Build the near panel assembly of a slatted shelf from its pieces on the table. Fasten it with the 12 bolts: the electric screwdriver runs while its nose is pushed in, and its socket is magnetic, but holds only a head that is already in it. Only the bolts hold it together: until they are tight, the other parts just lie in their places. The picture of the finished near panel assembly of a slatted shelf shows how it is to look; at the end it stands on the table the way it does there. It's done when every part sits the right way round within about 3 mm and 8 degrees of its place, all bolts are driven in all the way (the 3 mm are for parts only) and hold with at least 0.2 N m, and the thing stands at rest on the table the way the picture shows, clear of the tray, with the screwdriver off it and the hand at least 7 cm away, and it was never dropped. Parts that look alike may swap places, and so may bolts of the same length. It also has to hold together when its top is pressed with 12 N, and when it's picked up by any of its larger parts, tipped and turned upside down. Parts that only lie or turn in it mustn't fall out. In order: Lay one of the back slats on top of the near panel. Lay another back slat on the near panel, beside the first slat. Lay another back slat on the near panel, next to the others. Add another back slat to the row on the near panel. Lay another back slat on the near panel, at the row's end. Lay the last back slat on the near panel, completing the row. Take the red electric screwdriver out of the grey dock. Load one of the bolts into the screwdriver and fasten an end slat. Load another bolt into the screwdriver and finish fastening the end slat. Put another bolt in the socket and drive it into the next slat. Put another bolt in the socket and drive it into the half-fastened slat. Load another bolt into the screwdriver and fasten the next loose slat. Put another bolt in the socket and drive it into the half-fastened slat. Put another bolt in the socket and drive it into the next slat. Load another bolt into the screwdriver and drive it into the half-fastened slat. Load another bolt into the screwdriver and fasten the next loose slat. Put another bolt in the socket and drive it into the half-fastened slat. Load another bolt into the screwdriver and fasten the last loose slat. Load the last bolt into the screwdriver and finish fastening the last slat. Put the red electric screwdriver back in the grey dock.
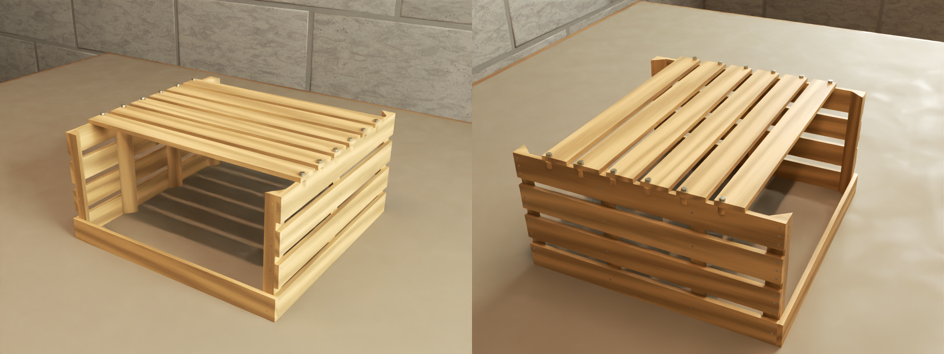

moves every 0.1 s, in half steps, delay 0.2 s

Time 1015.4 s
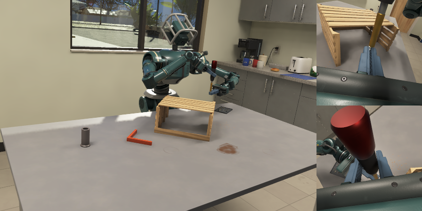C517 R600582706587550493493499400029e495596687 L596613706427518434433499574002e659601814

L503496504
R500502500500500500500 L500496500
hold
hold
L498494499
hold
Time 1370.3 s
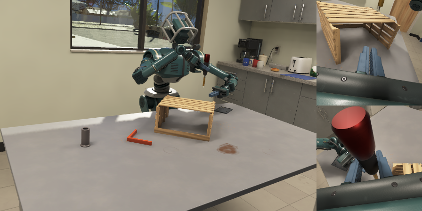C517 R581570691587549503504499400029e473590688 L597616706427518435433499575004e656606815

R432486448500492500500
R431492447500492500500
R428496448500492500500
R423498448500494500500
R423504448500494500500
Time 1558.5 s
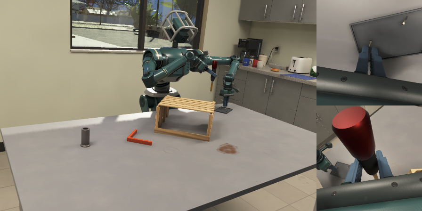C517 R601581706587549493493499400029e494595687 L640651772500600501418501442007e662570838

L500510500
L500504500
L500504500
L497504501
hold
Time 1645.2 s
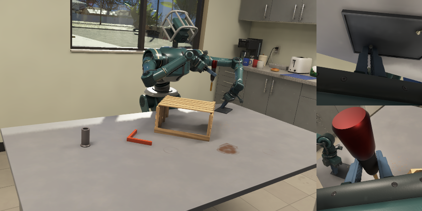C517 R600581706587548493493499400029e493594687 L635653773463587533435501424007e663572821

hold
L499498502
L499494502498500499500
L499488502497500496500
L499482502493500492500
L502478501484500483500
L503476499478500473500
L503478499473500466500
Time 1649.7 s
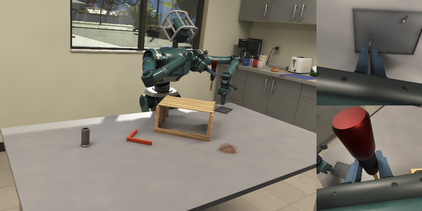C517 R600581706587549493493499400029e494594687 L635649773502600500434501425007e662569837

L500516500e501516498
L500512500
L500510500
L498506499
L498504499
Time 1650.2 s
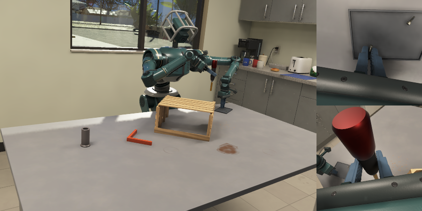C517 R600581706587549493493499400029e493594687 L635654772502600500433501426007e662572836

hold
hold
L500504500499500502493
hold
L500504500500500500500
hold
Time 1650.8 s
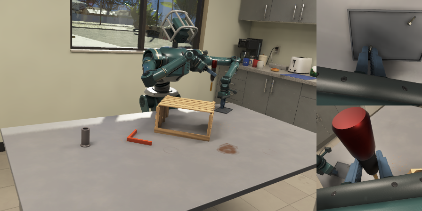C517 R600581707587548493493499400029e493594687 L635654772501600499433500426002e662572837

hold
L500504500
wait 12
L500502500
L500500500
L499494497502502501500
L500484496502506501500
L501470485504516502500
L504460471506528501500
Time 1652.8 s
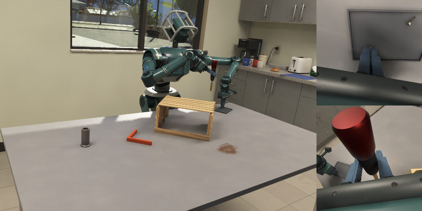C517 R600581706587549493492499400029e493594687 L635653772501600500432501427002e662571836

L502452447504544505500
L497442427496556507500
L489442416482560509500
L482446412470556511500
L476452414461550514500
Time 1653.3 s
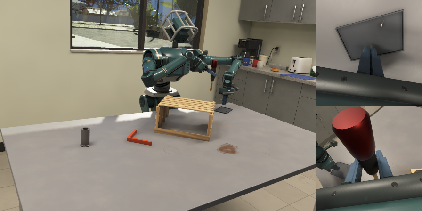C517 R600581706587549493492499400029e493594687 L635641759497600501410498456002e662566825

L471458420455544513500
L465462424448538514500
L458466425445536515500
L455470425443534516500e502520510
L453472429438532516500
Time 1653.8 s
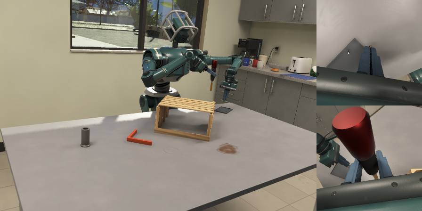C517 R600581706587548493493499400029e493594687 L628629737480592466402479502002e663569825

L452472435437534517500
L449472442437534517500
L446474448435534517500
L440480454435534517500
L442484459440532517500
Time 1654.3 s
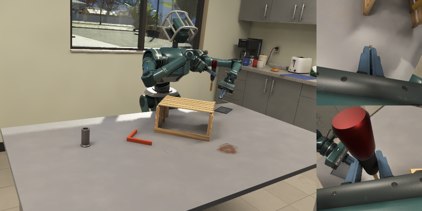C517 R600581706587549493492499400029e494594687 L615622719452558435413479545002e662580825

L445484463447530516500
L451482468459524510500
L459482475474514507500
L471484483487508503500
L483488489
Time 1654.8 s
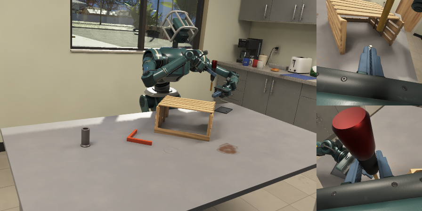C517 R600581706587549493492499400029e494594687 L601617709429519433431497572002e656604818

L492490494
hold
L497498501
hold
hold
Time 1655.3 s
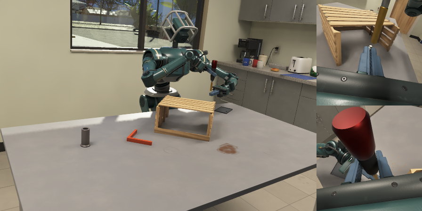C517 R600581706587548493493499400029e494594687 L597614706427517434433499574002e656604815

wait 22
L500498500
L497496501
L497492501
L496490500
L498490499
L500492500
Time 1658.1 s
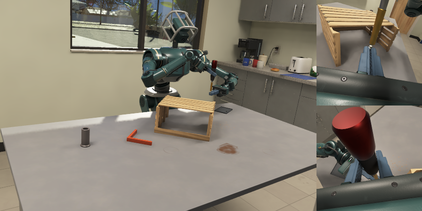C517 R600581706587548493493499400029e494594687 L597613707427517434433499574002e656603815

L501496503
L501498503
L503498504
L503496504
hold
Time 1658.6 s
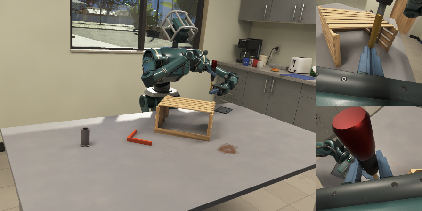C517 R600581706587548493493499400029e494594687 L597612707427517434433499574002e657602815

hold
hold
hold
R500498500500496500500 L500498500499504502500
R501496503500490500500 L500498500499510502500
R501498503500482500500 L499500502500518500500
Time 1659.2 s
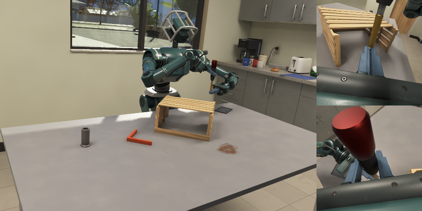C517 R600580707587548494494499400029e493594687 L597611707426516434433499575002e657603815

R500498504500476500500 L499500502500524500500
R500500504500472500500 L500498500500528500500
R499500506498468499500 L500498500500532500500
R499500506498466499500 L500498500500534500500
R499500506500464500500 L498498499500534500500
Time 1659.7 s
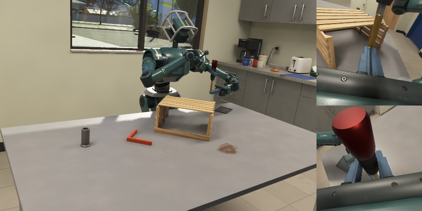C517 R601580708586548514516499401029e492595687 L597612707413516453452499588002e654604807

R499500506500464500500 L498498499500534500500
R497500505500466500500 L500498500500534500500
R497500505500468500500 L500500500500532500500
R498500504500472500500 L500502500500528500500
R496498503501478498500 L500502500500522500500
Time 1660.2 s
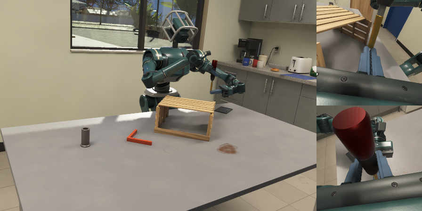C517 R600581709578549540547499411029e496596688 L597611707403517482482499598002e649603792

R497498501501484498500 L500502500500514500500
R500498500500496500500 L500502500500504500500
R502496501500506500500 L499500502500494500500
R500496500500516500500 L498500504500484500500
R501496498500524500500 L497500501500478500500
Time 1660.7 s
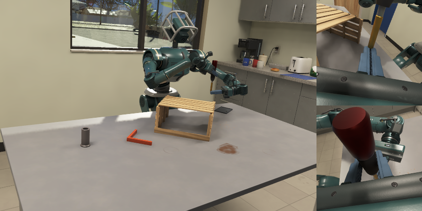C517 R600581709573549547555499416029e498596688 L597611707402516491491499600002e646602787

R503498495500530500500 L498500499501472498500e527504552
R503496495500532500500 L500500500501468498500
R503496495500534500500 L500500500500466500500
R503496495498534499500 L500502500500466500500
R501496494499534497500 L500502500500464500500
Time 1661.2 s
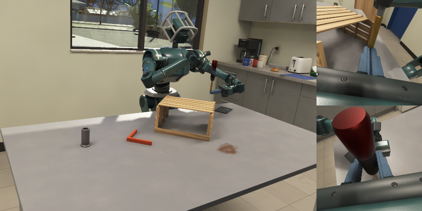C517 R601581708583549526531499405029e493595687 L597611707407516466465499594002e652604801

R500496496499534497500 L500502500500466500500
R500496496499532497500 L500502500500470500500
R498498495501528498500 L501502498500472500500
R498498495501522498500 L501502498501478498500
R499498497500516500500 L501500498501486498500
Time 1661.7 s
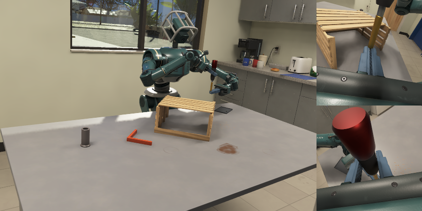C517 R601581707587548501501499400029e492593687 L597611707422516440439499579002e656604813

L501500498500494500500
hold
hold
hold
hold
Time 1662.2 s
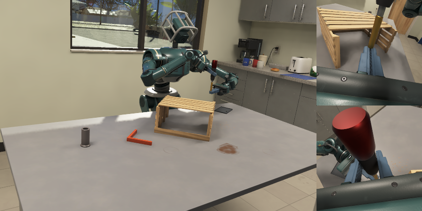C517 R601581706587548494494499400029e493592687 L597611707426516435434499575002e656603815

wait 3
L500502500500498500514
L500502500500498500506
hold
hold
L499500502
hold
L500502500
L500504500
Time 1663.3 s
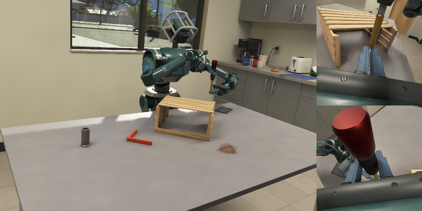C517 R600580706587548495494499400029e493592687 L597612707426516434433499575005e656604815

L500508500
L500514500
L500518500
L499516502
L499512502
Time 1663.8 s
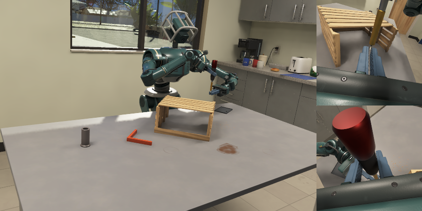C517 R600580706587549495494499400029e493592687 L597614707426516434433499575005e656605815

hold
hold
hold
hold
hold
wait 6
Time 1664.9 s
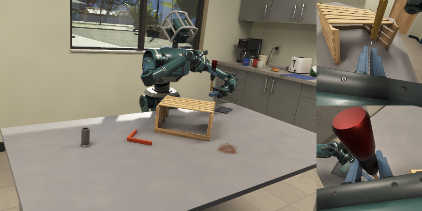C517 R600580706587549495494499400029e493592687 L597616707426516434433499575005e655606816

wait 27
R500498500
R501494498500502500500
R498486490500504500500
R495480479500506500500
R490472459500510500500
R488466440498514499500
R484464425498518499500
R480470416500518500500
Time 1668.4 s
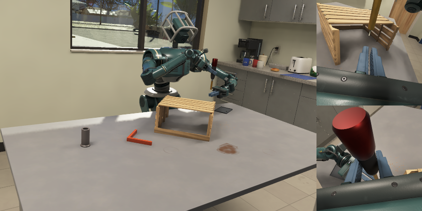C517 R599576700587549489488499401029e492589686 L597616707426516434433499575005e655606816

R480474411500518500500
R481476410498518499500
R480478411497518501500
R479484413499516502500
R480488411500516500500
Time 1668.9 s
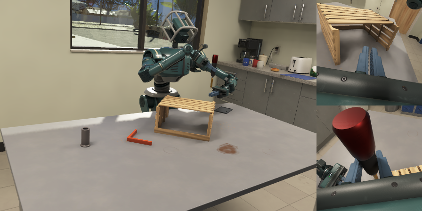C517 R595569677584548475472498404029e488585685 L597616707426516434433499575005e655606816

R483490410498516499500
R483494410498516499500
R482498412500516500500
R479502409500516500500
R477506408500516500500
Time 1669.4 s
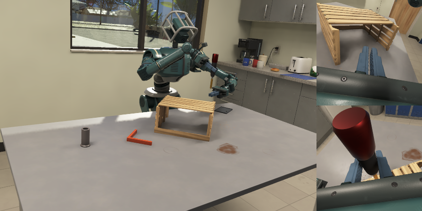C517 R590567653579549463459498409029e487583685 L597616707426516434433499574005e655606816

R477512408500516500500
R478514410498516499500
R482518412497518501500
R483522415497518501500
R484530420500518500500
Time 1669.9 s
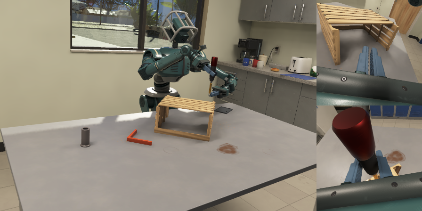C517 R584570628573549452446498416029e489582685 L597616707426516434433499574005e655606816

R483534424500518500500
R488530440499514502500
R491520460497512501500
R496508482
R498502495
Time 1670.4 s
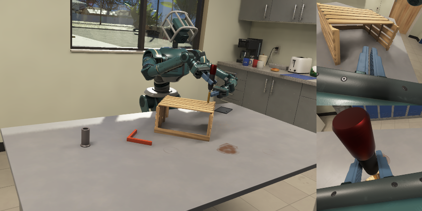C517 R580578608564550441434497425029e494582685 L597616707426516434433499574005e655606816

hold
R499498502
hold
hold
R500498500
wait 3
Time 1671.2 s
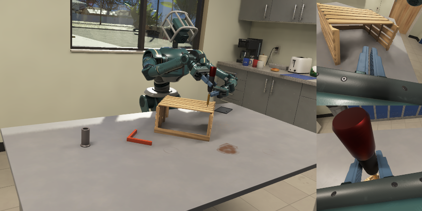C517 R580579607563549440432496426029e494582685 L597616707426516434433499575005e655606816

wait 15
R501500503
R506502505 L498498495
R515506510 L495494488
R532514516 L487488473501498498500
R542522519 L480482460
R538524517 L474476446500498500500e494480441
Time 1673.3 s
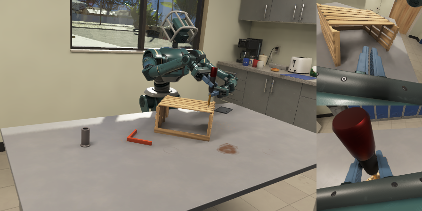C517 R583581609563549440432496426029e496583685 L596615704427516434433499574005e655605813

R525518513 L468472434500496500500
R511512505 L465464424
R504508502 L463460418500496500500
R499508502 L461460417500496500500
R499506502 L460462419501496498500
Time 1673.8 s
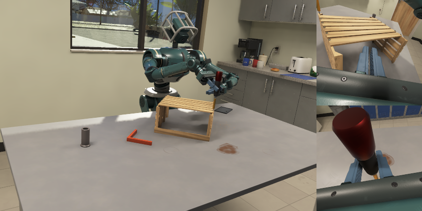C517 R589585611563549440432496426029e499585686 L587606686428516432431499573005e651599793

R499502502 L459466417501496498500
R500500500 L459472417500494500500
R500500500 L462482420
L467490425500496500500
R499498502 L473502435500496500500
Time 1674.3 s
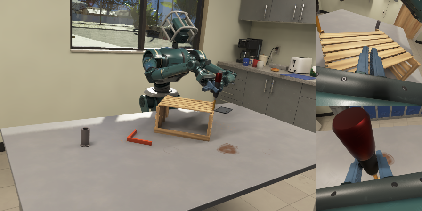C517 R589587611563549440432496426029e498586686 L576599664430517430429499570005e638593773

L480514447500496500500
L486522461498496499500
L489522474
L494516486500498500500
L499508493
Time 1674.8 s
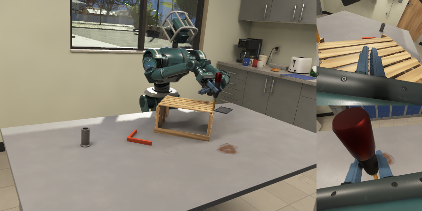C517 R589587611563549440432496426029e498586686 L571602650432517428427499569005e625595763

hold
L500500500
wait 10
R500500500
hold
R501502498
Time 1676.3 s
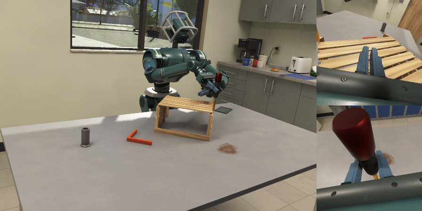C517 R589587611563549440432496426029e498586686 L571603650433517428427499568005e624595762

R501502498
R500502500
R500502500
R500502500
R500504500
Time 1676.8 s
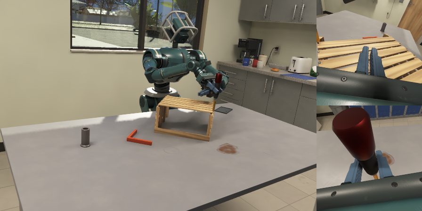C517 R589588611563549440432496426029e498587686 L571603650433517428427499568005e624595762

R500504500
R500506500
R500508500
R500510500
R500510500
R498510499
